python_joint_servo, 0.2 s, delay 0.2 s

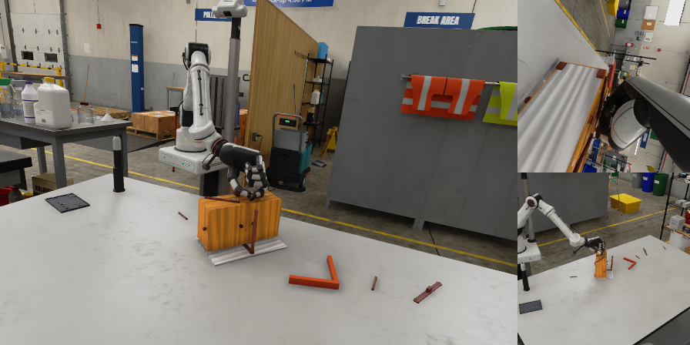R joints -51 33 103 -60 -45 -11, 428 668 161, 54 66 -52, -77 63 0, 0, tips 24 56 154, 26 77 157, 9 62 101, -14 57 90, -30 57 81. Torso joints 478. Base. Camera 1132 1136 503, -80 -52 -30, -56 82 10
arm.servo_j([-0.892, 0.576, 1.790, -1.046, -0.791, -0.190])
arm.gripper.move(0.000)
arm.move_thumb(0.024, 0.056, 0.154)
arm.move_index(0.026, 0.077, 0.157)
arm.move_middle(0.009, 0.062, 0.101)
arm.move_ring(-0.014, 0.057, 0.090)
arm.move_little(-0.030, 0.057, 0.081)
torso.move(0.478)
base.move(0.000, 0.000, 0.000)

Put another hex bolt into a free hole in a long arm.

arm.servo_j([-0.893, 0.580, 1.830, -0.908, -0.836, -0.341])
arm.move_thumb(0.024, 0.057, 0.154)
arm.move_index(0.026, 0.077, 0.156)
arm.move_ring(-0.014, 0.057, 0.091)
